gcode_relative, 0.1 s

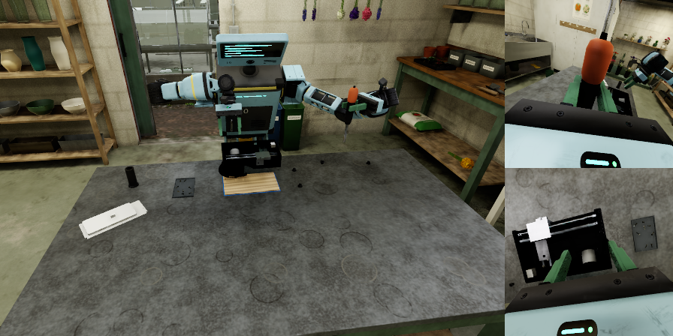R 494 -121 1030, 44 2 -90, 3 -100 -1, 70. L 646 327 1186, 34 -94 0, -94 -34 0, 29. Base. Camera 1668 -153 1593, -84 9 -54, 11 99 0

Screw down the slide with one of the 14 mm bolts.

T2 G91 G1 X0.0 Y0.0 Z0.0 A0.0 B0.0 C0.0 S0.2
M100 (base) -7.2 -11.3 0.0
